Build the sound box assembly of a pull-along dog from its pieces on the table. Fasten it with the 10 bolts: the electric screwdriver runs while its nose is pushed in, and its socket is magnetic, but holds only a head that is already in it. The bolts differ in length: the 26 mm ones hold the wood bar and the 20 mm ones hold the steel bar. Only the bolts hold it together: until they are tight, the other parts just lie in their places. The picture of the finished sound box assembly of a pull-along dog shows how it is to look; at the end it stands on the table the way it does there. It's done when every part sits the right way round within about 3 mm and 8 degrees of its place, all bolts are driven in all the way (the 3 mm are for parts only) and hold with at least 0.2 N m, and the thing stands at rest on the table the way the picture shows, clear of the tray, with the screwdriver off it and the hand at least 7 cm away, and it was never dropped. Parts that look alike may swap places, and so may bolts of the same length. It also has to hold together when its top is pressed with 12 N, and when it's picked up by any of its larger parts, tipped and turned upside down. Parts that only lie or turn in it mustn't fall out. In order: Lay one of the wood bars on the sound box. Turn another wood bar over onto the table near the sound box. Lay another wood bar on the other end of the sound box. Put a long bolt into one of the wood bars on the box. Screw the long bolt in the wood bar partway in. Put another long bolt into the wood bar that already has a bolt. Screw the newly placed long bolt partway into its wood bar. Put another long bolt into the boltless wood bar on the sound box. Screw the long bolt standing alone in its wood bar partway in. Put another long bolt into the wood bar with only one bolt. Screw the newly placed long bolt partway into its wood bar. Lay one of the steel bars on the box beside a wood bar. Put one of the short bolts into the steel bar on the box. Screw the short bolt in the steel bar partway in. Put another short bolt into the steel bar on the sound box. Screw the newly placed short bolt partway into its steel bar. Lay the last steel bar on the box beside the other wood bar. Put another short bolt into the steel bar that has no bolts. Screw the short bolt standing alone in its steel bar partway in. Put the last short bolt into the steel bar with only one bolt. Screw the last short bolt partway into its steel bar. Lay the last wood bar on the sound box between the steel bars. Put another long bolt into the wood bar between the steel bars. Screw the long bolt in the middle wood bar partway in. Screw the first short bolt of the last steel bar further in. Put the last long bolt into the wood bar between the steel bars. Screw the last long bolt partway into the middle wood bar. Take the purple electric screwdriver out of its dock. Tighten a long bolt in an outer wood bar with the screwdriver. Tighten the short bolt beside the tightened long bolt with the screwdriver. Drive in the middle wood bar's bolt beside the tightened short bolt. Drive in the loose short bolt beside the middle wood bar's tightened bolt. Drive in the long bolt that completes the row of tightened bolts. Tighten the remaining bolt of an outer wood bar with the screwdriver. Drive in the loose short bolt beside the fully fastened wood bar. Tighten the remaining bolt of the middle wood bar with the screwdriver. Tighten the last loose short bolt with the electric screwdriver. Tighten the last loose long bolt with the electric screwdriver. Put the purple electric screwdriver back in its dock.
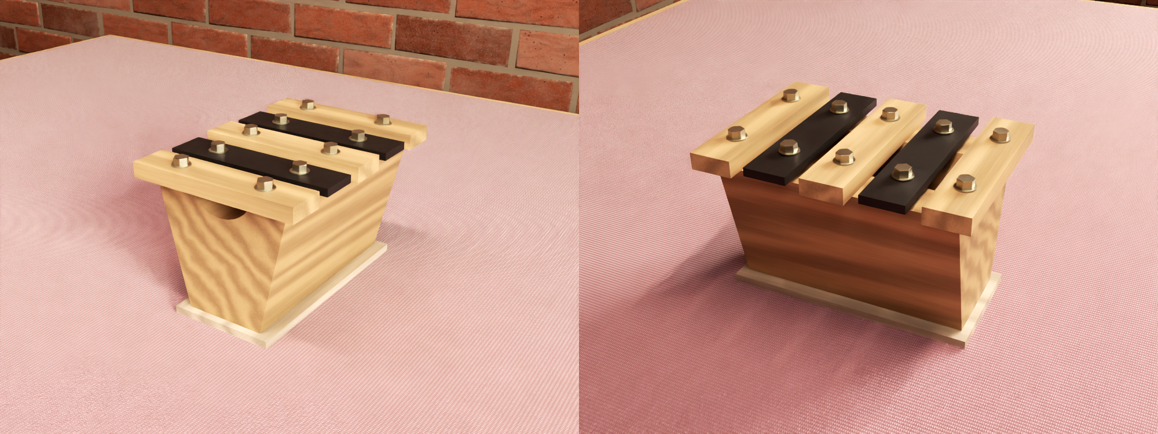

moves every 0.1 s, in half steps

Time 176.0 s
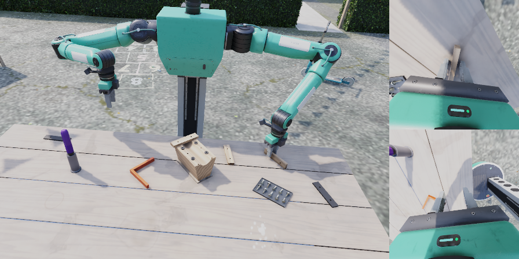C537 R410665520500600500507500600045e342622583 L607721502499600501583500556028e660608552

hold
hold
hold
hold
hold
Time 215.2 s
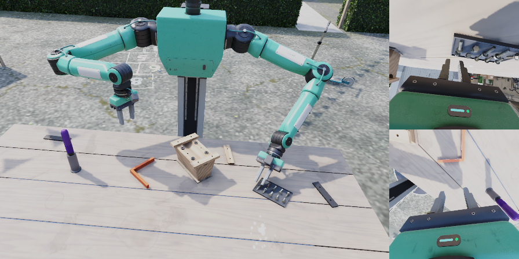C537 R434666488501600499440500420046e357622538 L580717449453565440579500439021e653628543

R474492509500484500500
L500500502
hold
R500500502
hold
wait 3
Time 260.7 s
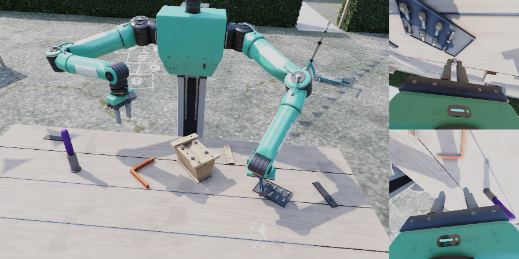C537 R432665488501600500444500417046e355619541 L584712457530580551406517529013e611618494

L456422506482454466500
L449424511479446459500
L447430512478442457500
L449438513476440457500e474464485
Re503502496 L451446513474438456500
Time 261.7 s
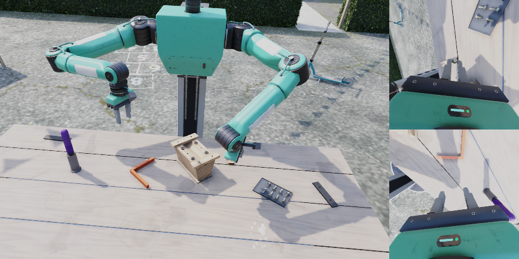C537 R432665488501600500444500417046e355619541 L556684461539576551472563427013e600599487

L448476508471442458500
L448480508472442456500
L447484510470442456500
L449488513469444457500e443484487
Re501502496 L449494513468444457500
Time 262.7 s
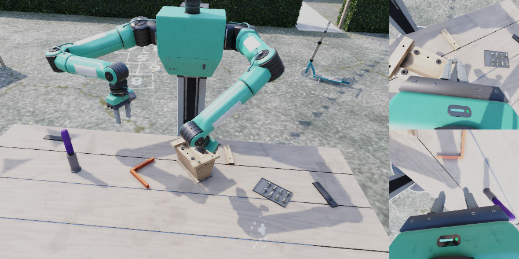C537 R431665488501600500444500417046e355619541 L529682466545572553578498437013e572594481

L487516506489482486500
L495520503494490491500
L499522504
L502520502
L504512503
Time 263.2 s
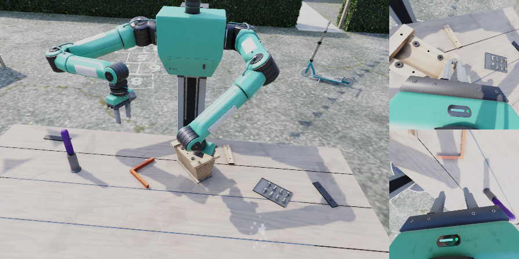C537 R432665488501600500444500417046e355619541 L527688466546571553581491442013e568597481

hold
L502498502
hold
L502498500500498500500
hold
hold
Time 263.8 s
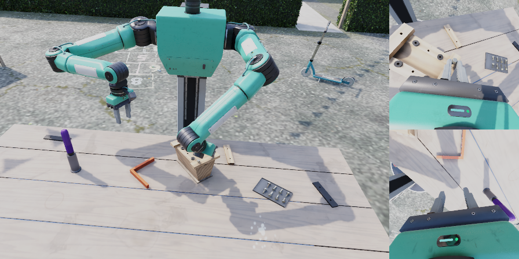C537 R432665488501600500444500417046e355619541 L527688466545571553582491443013e568598481

hold
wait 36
L504502503498500498500
L504506503496500497500
L504506503496500497500
L504504503496500497500
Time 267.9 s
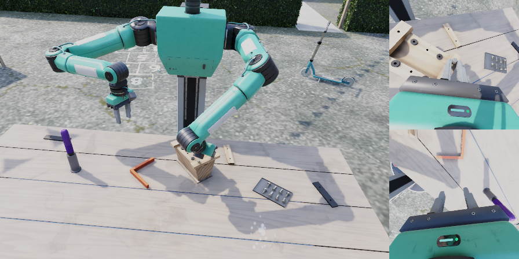C537 R432665488501600500444500417046e355619541 L528689466547572552581488443013e567598481

L504502503
L504502503
L502500502
hold
L500498502
L500500502
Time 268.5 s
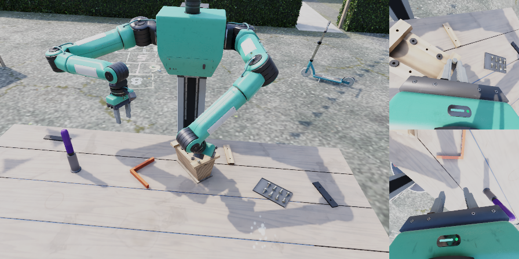C537 R432665488501600500444500417046e355619541 L528690466547572552581487443013e567598481

L502502502
L502504500
L502504502
L502504502
L504504503
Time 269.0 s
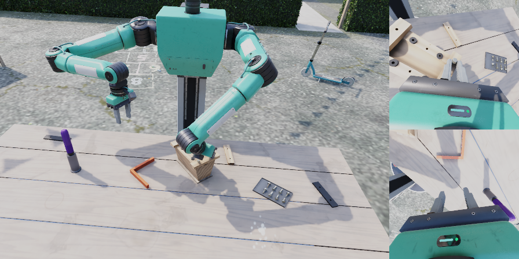C537 R432665488501600500444500417046e355619541 L528691466547572552581487443013e567599481

L504506503
L502506502
L502506502
hold
hold
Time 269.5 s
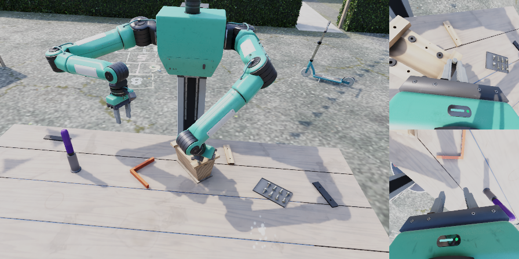C537 R432665488501600500444500417046e355619541 L528693466547572552581487443013e566600481

hold
hold
L502498502500500500514
L502498502500500500507
hold
hold
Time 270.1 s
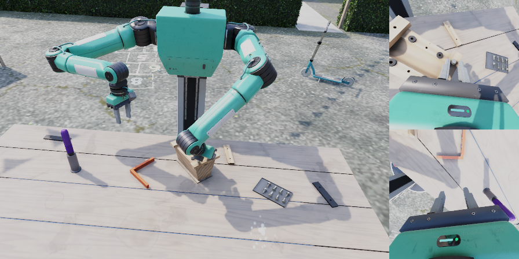C537 R432665488501600500444500417046e355619541 L528693466547572552581487443020e566600481

hold
hold
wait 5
L502498502495500505506
L504498503485500513500
L506496503478500520500
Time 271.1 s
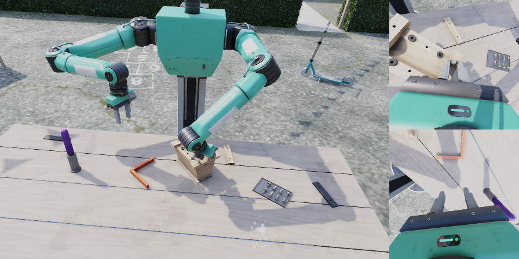C537 R431665488501600500444500417046e355619541 L528693466543578546582488444020e570598481

L506496503475500524500e566484507
L504496503475500524500e571494510
L504496501475500524500
L504494503475500524500
L503498507475500524500
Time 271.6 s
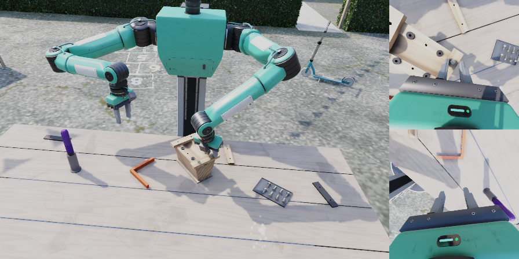C537 R432665488501600500444500417046e355620541 L529692467524594525584493446026e588592484

L501500504475500524500
L501502504475500524500
L503502505475500524500
L504502503475500524500
L502500502480480519500
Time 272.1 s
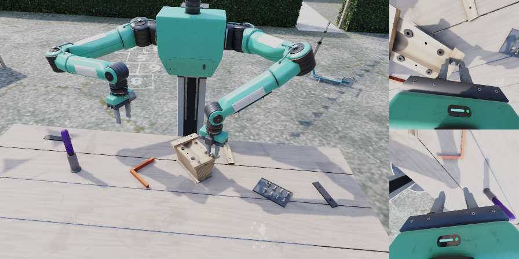C537 R432665488501600500444500417046e355620541 L529693467503600503585499448026e603590489

L502498502490436508500
L500498500497404504500
L500500502500394500500e498502498
L501500504500392500500
L501500504500392500500
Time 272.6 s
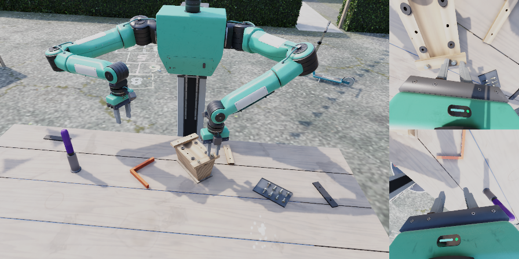C537 R432665488501600500444500417046e355619541 L529693467500600500594500535026e606590490

L501500504500392500500e496506499
L500496500500392500500
L500496502500392500500
L502498502500392500500e496502497
L502500502500414500500
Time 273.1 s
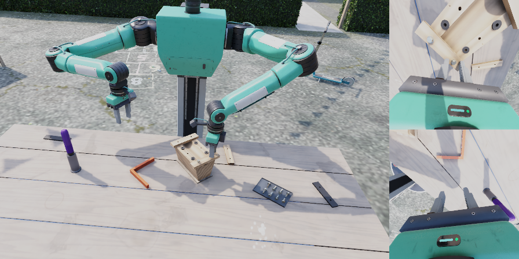C537 R432665488501600500444500417046e355619541 L529693467500600500522500598026e606591490

L500498502500454500500
hold
hold
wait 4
L502500502
hold
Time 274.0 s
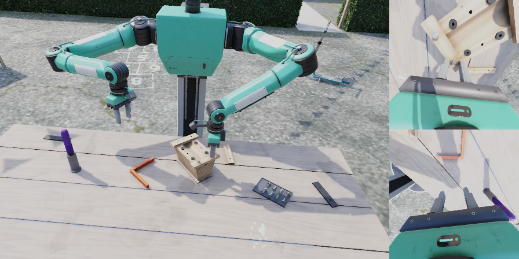C537 R432665488501600500444500417046e355619541 L528693467500600500510500599026e606591490

hold
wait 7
L502498502500500500482
hold
L500498500
hold
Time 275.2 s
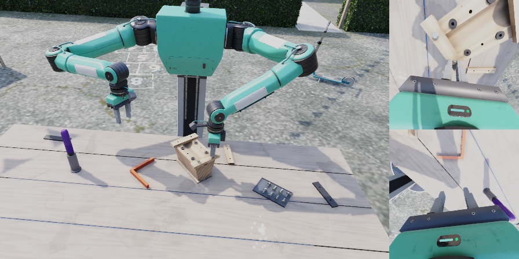C537 R432665488501600500444500417046e355619541 L528693467500600500511500599010e606591490

hold
L500502502500500500497
hold
L502504502
hold
L502502502
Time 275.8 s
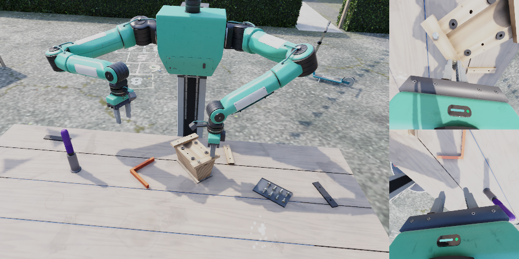C537 R432665488501600500444500417046e355619541 L528693467500600500511500599010e606591490

L502502502500514500500
L502502502500550500500
L502502502500582500500
L502502502500594500500
L502502502500594500500
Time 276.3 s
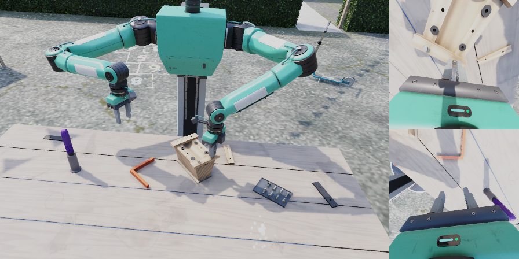C537 R432665488501600500444500417046e355619541 L528693467500600500565500576010e606591490

L502502502500594500500
L502502502500594500500
L502502502500596500500
L502502502500596500500
L502502502500594500500
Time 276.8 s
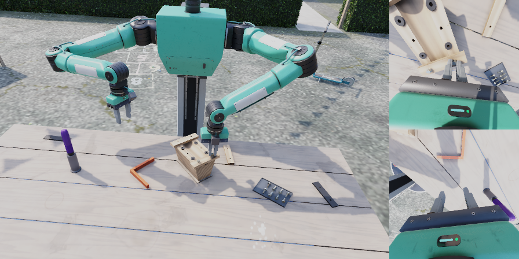C537 R432665488501600500444500417046e355619541 L528693467501600500600499499010e606592490

L502502502500592500500
L502502502502594500500
L502502502502594500500
L502500502500596502500
L502502502500594502500
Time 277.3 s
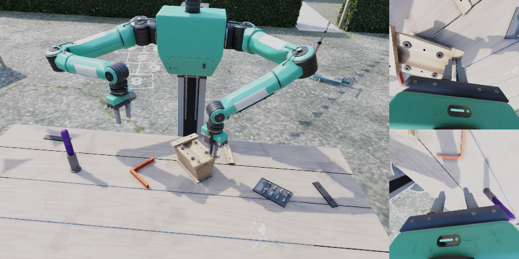C537 R432665488501600500444500417046e355619541 L528693467500600500562500422010e607593490

L502502502500594500500
L502502502500594500500
L502502502500596500500
L502502502500594500500
L502502502500594500500
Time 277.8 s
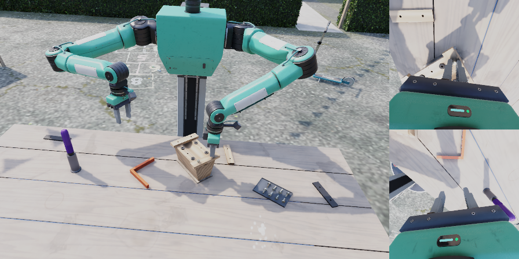C537 R432665488501600500444500417046e355619541 L528693467501600500479500402010e607593490

L502502502500594500500
L502502502500594502500
L502502502500592502500
L502502502500592500500
L502502502500594500500
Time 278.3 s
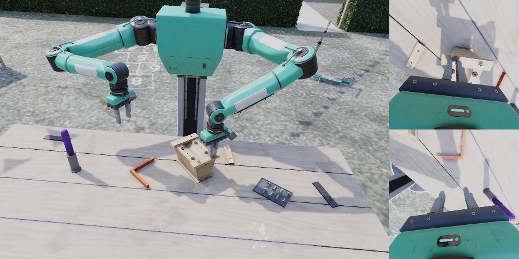C537 R432665488501600500444500417046e355619541 L528693467500600500412500453010e607593490

L502502502500594500500
L502502502500594500500
L502502502500594500500
L502502500500594500500
L502502500500594500500
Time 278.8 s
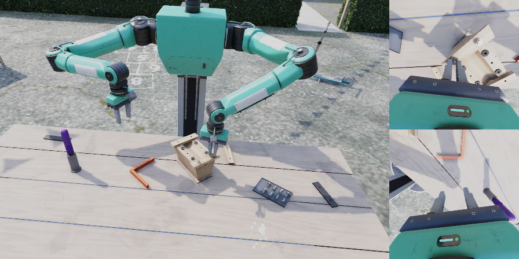C537 R432665488501600500444500417046e355619541 L528693468500600500408500539010e607594490

L502502500500592500500
L502502500500594500500
L502502500500586500500
L502502500500552500500
hold
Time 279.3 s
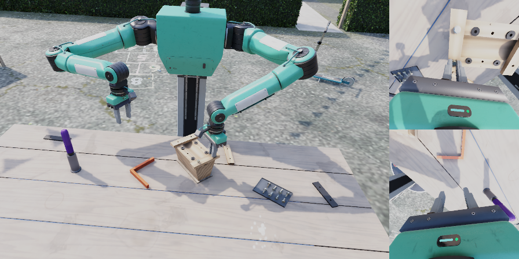C537 R432665488501600500444500417046e355619541 L529693467500600500452499588010e608594490

hold
hold
hold
L500498502
L500496502
hold
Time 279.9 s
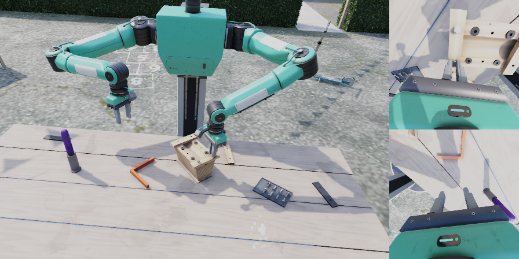C537 R432665488501600500444500417046e355619541 L528693467500600500452500588010e608594490

hold
L502496502
hold
hold
hold
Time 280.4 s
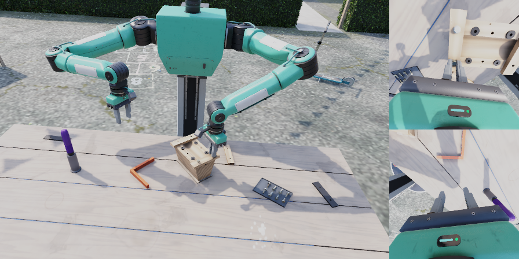C537 R432665488501600500444500417046e355619541 L529693467500600500451500587010e608594490

hold
hold
hold
L500496502500500500512
hold
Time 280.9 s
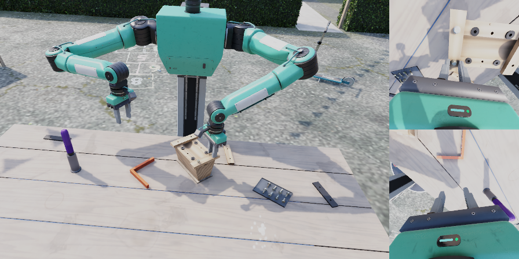C537 R432665488501600500444500417046e355619541 L528693467499600500451500587022e608594490

hold
hold
hold
hold
hold
hold
hold
hold
hold
hold
hold
hold
hold
hold
hold
hold
hold
hold
hold
hold
L502498502
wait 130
L502494500
L500488500
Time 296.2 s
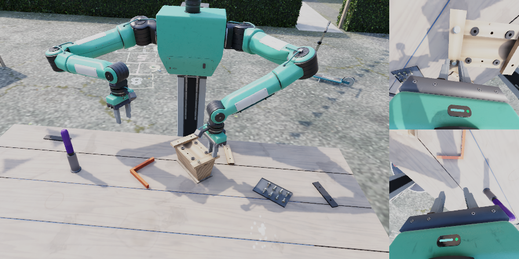C537 R432665488501600500444500417046e355619541 L528692467500600500451500587022e608594490

L502474500500494498500
L506464501501482496500
L513466498499464496500
L519476496499446494500
L527490495500434490500
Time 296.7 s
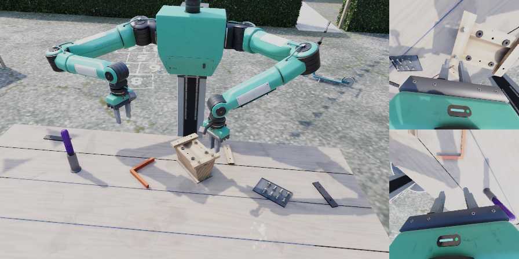C537 R432665488501600500444500417046e355619541 L531685467503600501431502572022e609590491

L532498492500428488500e494492499
L534506490500426488500
L534508490498424487500
L534512494498424487500
L533512496498424489500e498504498
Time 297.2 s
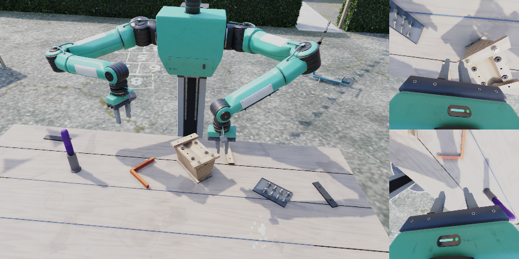C537 R432665488501600500444500417046e355619541 L539687464513599506401512511022e609589492

L532510494498424489500
L532510492496424487500
L532512492495426485500
L532508490493426484500
L532508492489426484500e496500499
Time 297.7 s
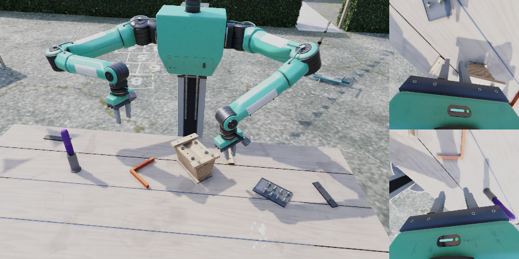C537 R432665488501600500444500417046e355619541 L548690461519597513421523444022e610590492

L532510492487426483500
L532508492487428483500
L532508490487428481503
L534510492488428479500e502524498
L532510492486428479496
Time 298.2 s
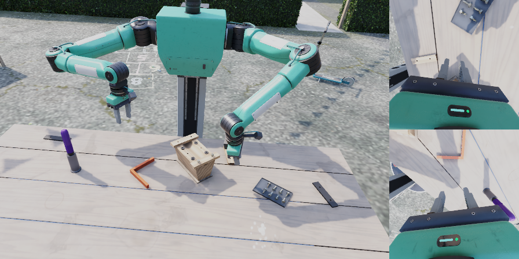C537 R432665488501600500444500417046e355619541 L556693459525595517479523405025e610592492

L532512492484428477500
L530512493484430477496
L530510493482430476500
L532508492483430474500e496524497
L534508492483430472500
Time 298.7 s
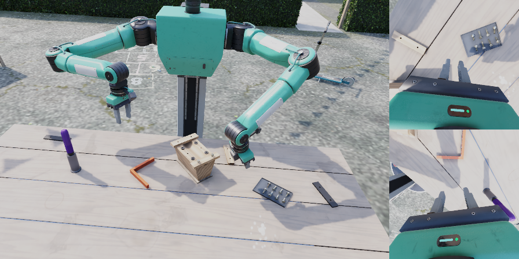C537 R432665488501600500444500417046e355620541 L565696456533591523547505412020e609596491

L534510492483430472500e494526497
Re502492498 L530510493483432472500
L529512497483432472500
L530506493479432472500
L532510494479434472500
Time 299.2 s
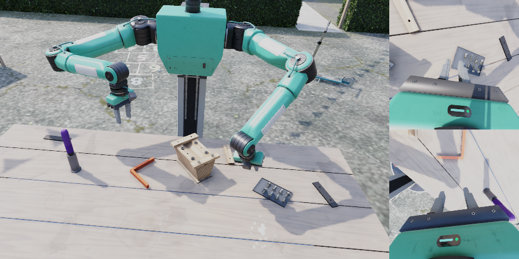C537 R432665488501600500444500417046e355619541 L573700454539586532588475460020e607599490

L530506492479434470500e496528499
L530508492479434470500e502540502
L532510492477434469500
L532510492476434467500
L530508493476436465500
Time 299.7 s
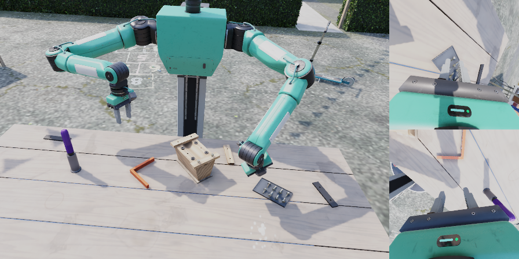C537 R432665488501600500444500417046e355619541 L582702451541582541581447524020e607606490

L528510493476438465500
L528510491474438465500
L530512492475438463500
L532510492475440461500
L530508492473442458500
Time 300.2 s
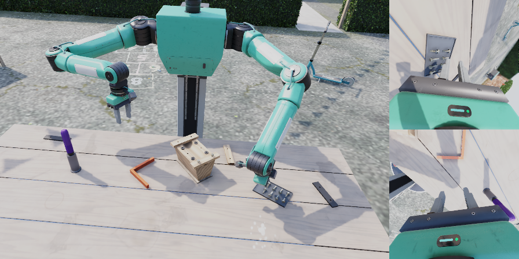C537 R432665488501600500444500417046e355619541 L589706448543577547531438572020e604610489

L530508493473442458500
L530510493474444456500
L530508493474444456500
L530508493474444454500
L530508493474444454500
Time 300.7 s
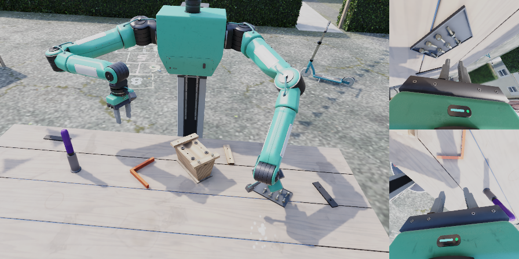C537 R432665488501600500444500417046e355619541 L598708446547570554464460584020e599615488

L526510493476446457500
L523510494477450461500
L521512496480456466500
L518516499485466473500
L512520502489478482500
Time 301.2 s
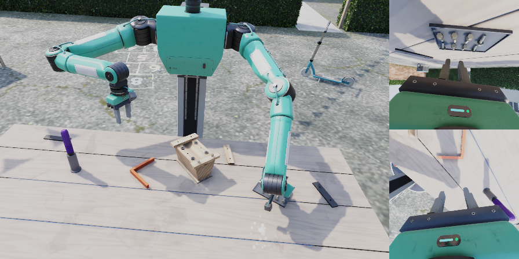C537 R432665488501600500444500417046e355619541 L604712444545565561423494563020e591624488

L506520503494490491500
L501518504
L502508502
L502502502500500500500
hold
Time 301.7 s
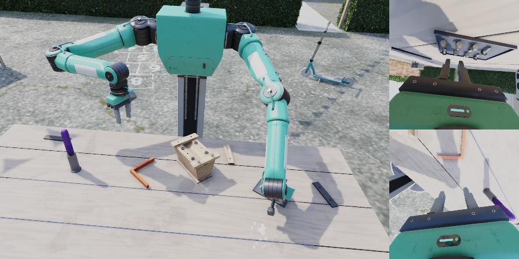C537 R432665488501600500444500417046e355619541 L604716444545565562420499559020e588629488

hold
hold
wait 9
L499500504
L499504504
L499508506500502500500
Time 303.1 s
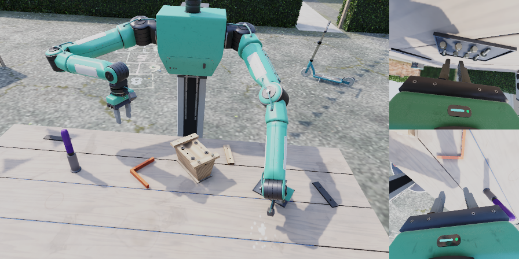C537 R432665488501600500444500417046e355619541 L604717444545565562420499560020e587630488

L501508504
L501508504498502500500
L501508504498502500500
L501508504
L499508506
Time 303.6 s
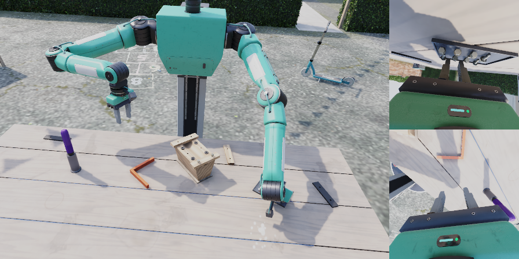C537 R432665488501600500444500417046e355619541 L604720444546565560421500561020e586632489

L499508504
L500508502
L499508504
L499506504
L501504504
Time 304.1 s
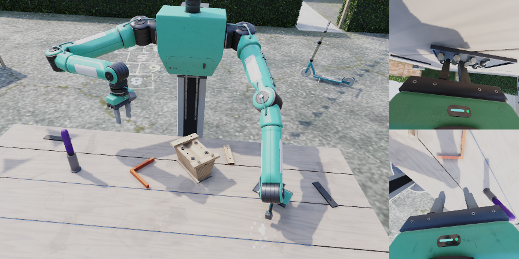C537 R432665488501600500444500417046e355619541 L604723443546565561420500561020e582636489

L501496506
hold
hold
hold
hold
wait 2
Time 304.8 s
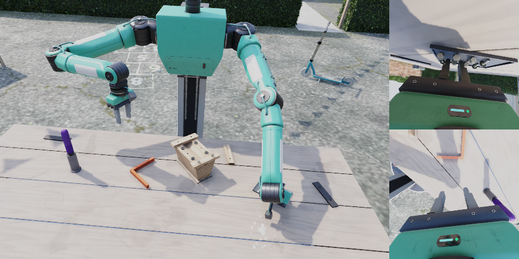C537 R432665488501600500444500417046e355619541 L604722444546565560421500561020e583636489

hold
L499498504500500500480
hold
hold
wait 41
L501496504
